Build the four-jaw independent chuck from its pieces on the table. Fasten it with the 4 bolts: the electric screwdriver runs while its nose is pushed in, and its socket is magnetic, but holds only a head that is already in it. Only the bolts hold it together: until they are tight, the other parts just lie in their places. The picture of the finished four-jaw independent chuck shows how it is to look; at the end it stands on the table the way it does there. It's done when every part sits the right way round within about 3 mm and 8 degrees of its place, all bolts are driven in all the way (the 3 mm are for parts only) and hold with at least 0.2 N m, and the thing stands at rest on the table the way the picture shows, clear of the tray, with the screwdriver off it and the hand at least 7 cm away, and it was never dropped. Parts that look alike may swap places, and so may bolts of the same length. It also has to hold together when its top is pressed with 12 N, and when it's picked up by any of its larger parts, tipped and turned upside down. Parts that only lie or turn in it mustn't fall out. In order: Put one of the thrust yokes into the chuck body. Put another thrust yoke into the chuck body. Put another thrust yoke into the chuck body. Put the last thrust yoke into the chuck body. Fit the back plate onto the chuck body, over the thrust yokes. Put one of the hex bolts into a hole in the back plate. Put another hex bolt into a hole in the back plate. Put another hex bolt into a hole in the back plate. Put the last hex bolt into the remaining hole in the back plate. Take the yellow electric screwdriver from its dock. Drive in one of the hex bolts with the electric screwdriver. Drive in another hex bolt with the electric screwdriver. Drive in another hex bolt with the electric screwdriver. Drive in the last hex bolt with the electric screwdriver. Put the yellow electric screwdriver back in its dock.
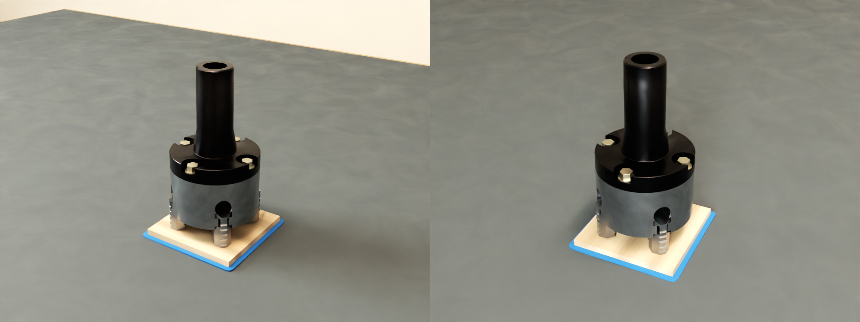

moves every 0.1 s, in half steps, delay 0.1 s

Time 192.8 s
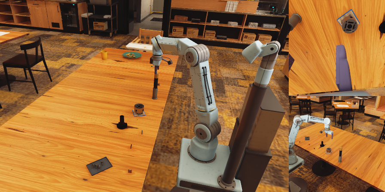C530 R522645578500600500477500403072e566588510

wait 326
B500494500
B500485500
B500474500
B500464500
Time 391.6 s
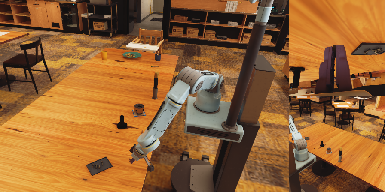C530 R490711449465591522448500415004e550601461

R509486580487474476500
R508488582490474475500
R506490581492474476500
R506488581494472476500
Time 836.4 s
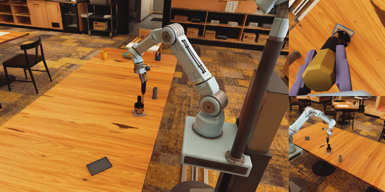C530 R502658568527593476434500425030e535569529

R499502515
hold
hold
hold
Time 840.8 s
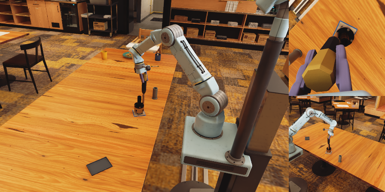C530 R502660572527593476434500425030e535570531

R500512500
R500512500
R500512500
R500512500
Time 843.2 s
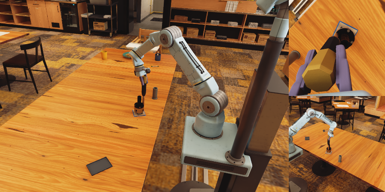C530 R502664571527593476434500425030e533572532

R502510501
hold
R502510501
hold
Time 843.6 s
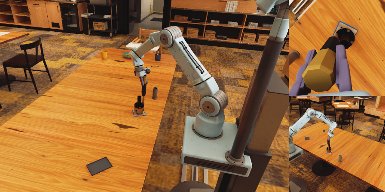C530 R502664571527593476434500425030e533572532

R500510500
R500510500
R500512500
hold
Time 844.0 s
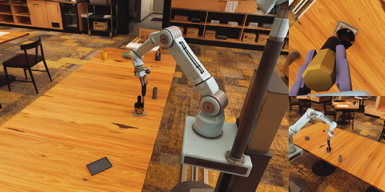C530 R502665571527593476434500425030e533573532

hold
hold
R502510501
hold
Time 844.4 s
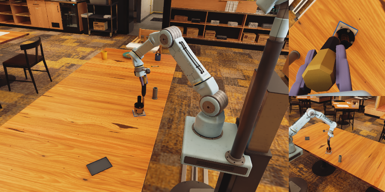C530 R502665571527593476434500425030e533573532

hold
hold
hold
hold
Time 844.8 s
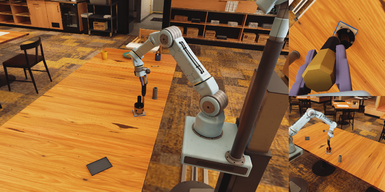C530 R502665571527593476434500425030e533573532

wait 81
R502506501
R502498501
R502488501
R506478502
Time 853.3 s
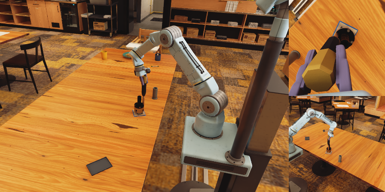C530 R502664572527593476434500425030e534572532

R512464507500498500500
R522456515501496498500
R532458529500494500500
R538466548500492500500
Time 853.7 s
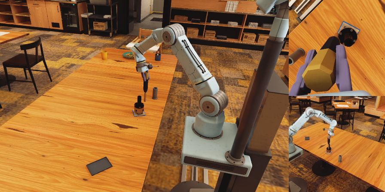C530 R506656574527593477436500424030e537569531

R539470568500490500500
R536478581500490500500
R535486590500492500500
R534488592501492498500
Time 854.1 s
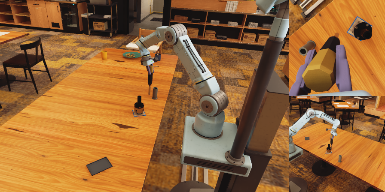C530 R514651590529593478441499419030e541570537

R536486594501492498500
R536486592502492501500
R538488593502492501500
R535492585500492500500
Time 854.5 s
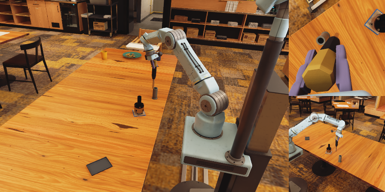C530 R522648610530593481446500416030e543579549

R526502569500492500500
R520512550500492500500
R512518530500494500500
R505520515502494501500
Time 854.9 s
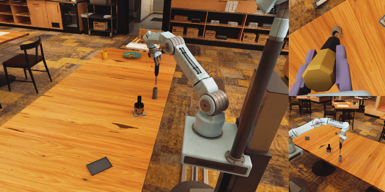C530 R527649624531593482451499413030e545592559

R500516504
R500510500
hold
R500500500
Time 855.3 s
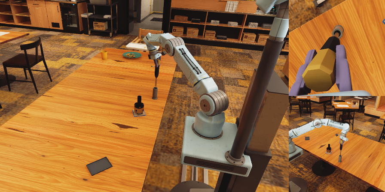C530 R528653625531593483453500412030e545593561

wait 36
R498500499
R497504501
R497506501
R498504499501500498500
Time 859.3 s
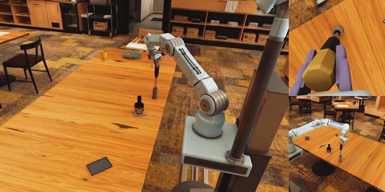C530 R527653625531593483453500412030e545594561

R498504499
R498506499
R500506500
R500508500
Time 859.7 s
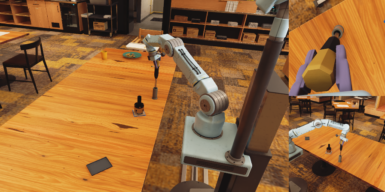C530 R527655625532593483453500412030e544595561

R500510500
R498510499
R498508499
R500510500
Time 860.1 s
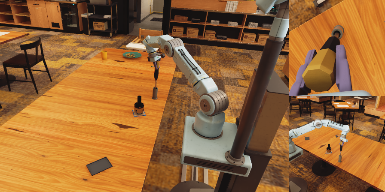C530 R527657625532593483453500412030e544595561

R500510500
R500510500
R500510500
R500510500
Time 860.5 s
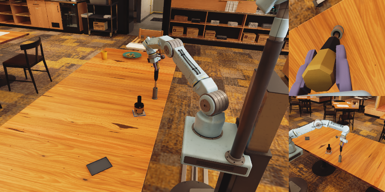C530 R527660625532593483453500412030e544596562

R500506500
hold
hold
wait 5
R500502500
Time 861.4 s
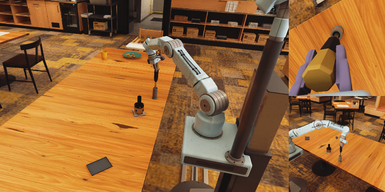C530 R527662625532593483453500412030e544597562

R500512500
R500526500
R500540500
R500546500
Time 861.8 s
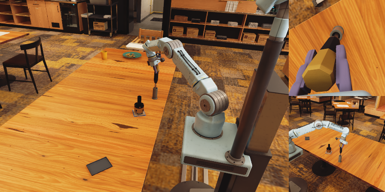C530 R527666626532593483453500412030e544598562

R500546500
R500540500
R498532499
R498522499
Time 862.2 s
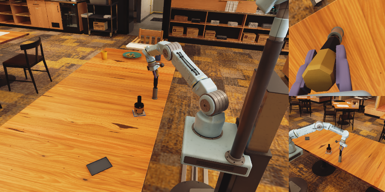C530 R527676625532593483453500412030e543602564

R498512499
R498504499
hold
R497500501
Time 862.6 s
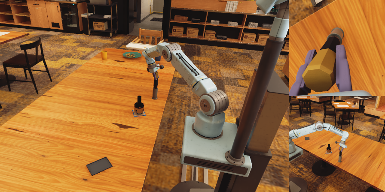C530 R527679625533593483453501412030e542604564

hold
hold
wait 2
R497502501499498502516
hold
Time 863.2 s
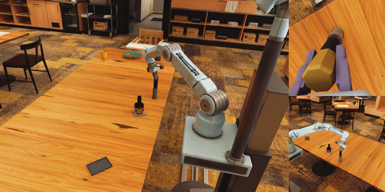C530 R527679625533593483453501412030e542604564

hold
hold
hold
R499500497
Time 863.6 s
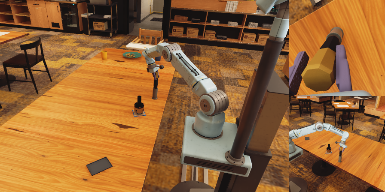C530 R527679626532593483454500411046e542604565

R498500495
R496500492
R496500492
R500494496
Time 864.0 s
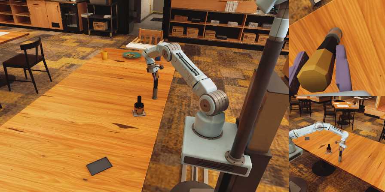C530 R526679624532593483454500411046e542603564

R503486499500500500514
R505474498
R507462494
R512450490
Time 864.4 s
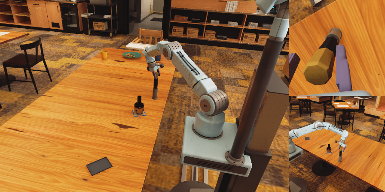C530 R527675624532593483454500411060e543601563

R519442488
R530444483
R538450478
R543460475
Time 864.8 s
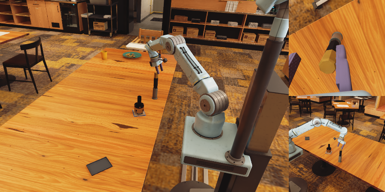C530 R532663620532593483454500411060e546590559

R542470477
R534482483
R523490489
R512494496
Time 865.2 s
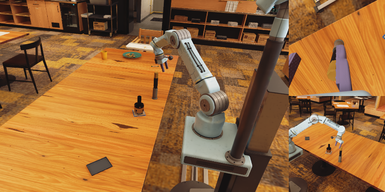C530 R540657616532593483454500411060e551580554

hold
R500500500
hold
hold
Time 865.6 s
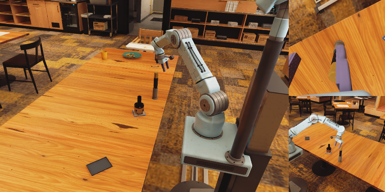C530 R541657616532593483454500411060e552579553

hold
hold
hold
hold
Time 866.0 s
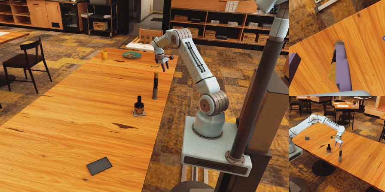C530 R541657616532593483454500411060e552579553

hold
hold
hold
hold
